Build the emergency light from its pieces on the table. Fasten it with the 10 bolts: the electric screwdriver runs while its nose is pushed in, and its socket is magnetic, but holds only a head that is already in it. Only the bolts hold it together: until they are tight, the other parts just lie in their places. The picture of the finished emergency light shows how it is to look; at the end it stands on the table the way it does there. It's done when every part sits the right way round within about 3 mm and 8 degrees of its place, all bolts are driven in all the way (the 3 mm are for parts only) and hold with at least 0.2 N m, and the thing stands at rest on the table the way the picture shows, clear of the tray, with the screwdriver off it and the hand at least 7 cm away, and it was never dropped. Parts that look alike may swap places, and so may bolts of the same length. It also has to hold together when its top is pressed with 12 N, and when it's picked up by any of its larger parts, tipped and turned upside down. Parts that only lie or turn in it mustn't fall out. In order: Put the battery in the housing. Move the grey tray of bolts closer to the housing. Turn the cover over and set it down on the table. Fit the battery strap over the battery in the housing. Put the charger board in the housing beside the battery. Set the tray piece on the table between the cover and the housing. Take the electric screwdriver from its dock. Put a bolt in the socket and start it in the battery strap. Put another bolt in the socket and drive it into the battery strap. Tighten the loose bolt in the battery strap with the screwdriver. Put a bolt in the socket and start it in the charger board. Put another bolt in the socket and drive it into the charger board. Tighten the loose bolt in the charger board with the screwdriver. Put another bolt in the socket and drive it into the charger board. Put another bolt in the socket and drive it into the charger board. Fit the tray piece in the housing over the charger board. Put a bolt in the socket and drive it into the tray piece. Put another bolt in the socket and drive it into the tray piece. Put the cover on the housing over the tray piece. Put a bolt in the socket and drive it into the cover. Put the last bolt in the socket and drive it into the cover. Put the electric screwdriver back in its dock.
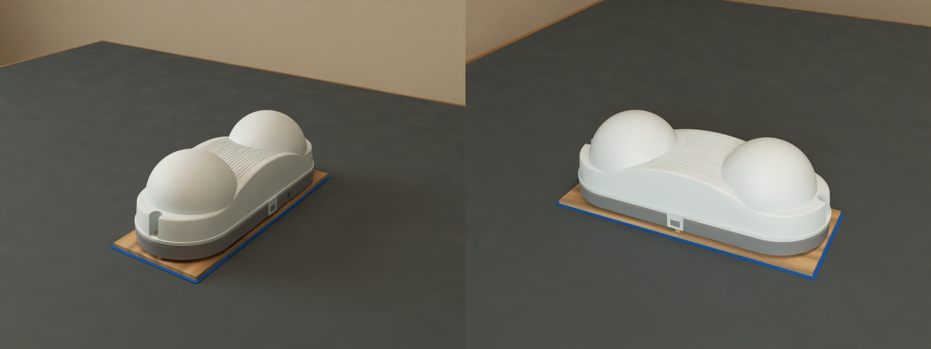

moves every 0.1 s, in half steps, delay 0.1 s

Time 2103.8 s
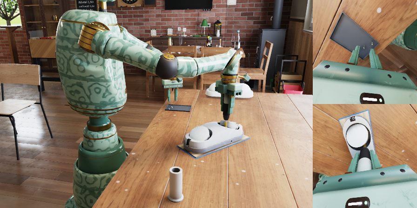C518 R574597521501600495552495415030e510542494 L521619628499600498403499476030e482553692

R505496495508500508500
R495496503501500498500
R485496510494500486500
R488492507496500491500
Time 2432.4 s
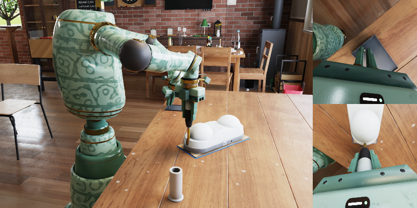C518 R532595498503600500572498431030e487524444 L515625631486594532589498546010e489537661

L507484491471486484500
L507482491471484484500
L506482493471484484500
L506484493473486484500
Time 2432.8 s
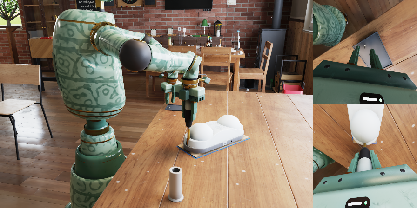C518 R532595498503600500573498431030e487524444 L516621630495599511582498557030e483535673

L504486493477490487500
L504490495484492491500
hold
hold
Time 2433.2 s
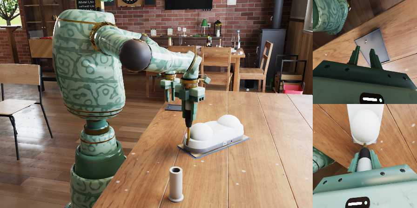C518 R532595498503600500572498431030e487524444 L517619629503600496578500563030e476536681

hold
hold
hold
hold
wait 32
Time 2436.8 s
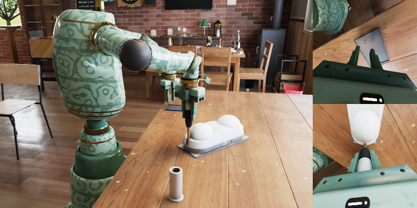C518 R532595498503600500572498431030e487524444 L517619629503600496578500563030e476536681

hold
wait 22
R501502496504500501500
R502494492509500505500
R498492499502500501500
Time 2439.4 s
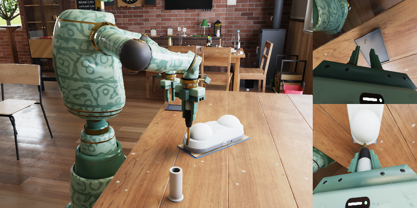C518 R532595498503600501573499431030e486523444 L517619629503600496578500563030e476536681

R490496514488500492500
R490492512
R501484498502500501500
R505482491509500505500
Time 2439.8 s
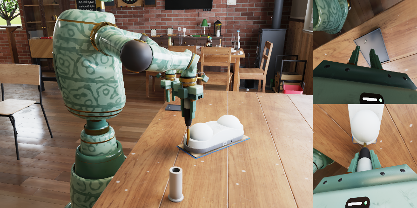C518 R531593499505600498573495431030e486523444 L518619629503600496578500563030e476536681

hold
hold
hold
L498500499
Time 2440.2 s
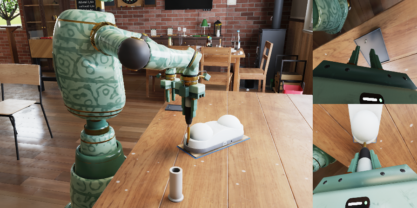C518 R532592498503600501573498431030e486522443 L518619629503600496578500563030e476536681

hold
hold
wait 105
L500500500500500500479
R499492502 L500508500500502500500
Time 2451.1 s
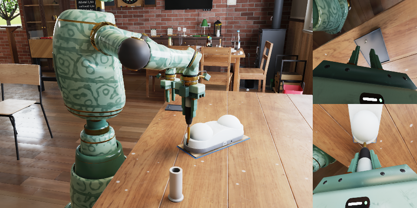C518 R532592498503600501573498431030e486522444 L517619628503600496578500563030e476536681

R499484502 L498518501498504499500
R499476502 L499530502500508500500
R498472501 L500536500500510500500
R500470500 L501534498
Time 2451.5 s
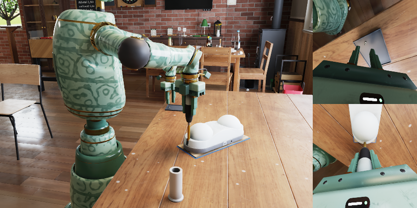C518 R532589498503600501573498431030e486522443 L518623629503600496580500560030e475538681

R500468500 L498528499501504498500
R498474499 L499520502
R496482501 L498514499
R498490501
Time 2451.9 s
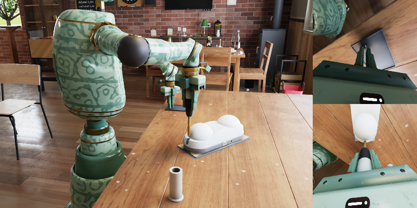C518 R532583498503600501573498431030e485520443 L518629629503600496582500557008e475543679

R500494500 L498502499
L500502500
hold
hold
hold
